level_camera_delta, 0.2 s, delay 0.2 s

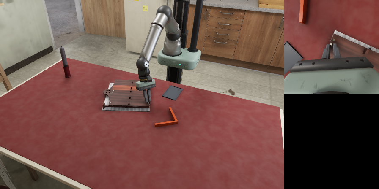R 37 809 1075, 14 94 -31, -90 -1 -44, 11. Base. Camera 1616, 0 58 81, 100 0 0

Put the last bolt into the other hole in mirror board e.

R510482507501505501503 B500500500
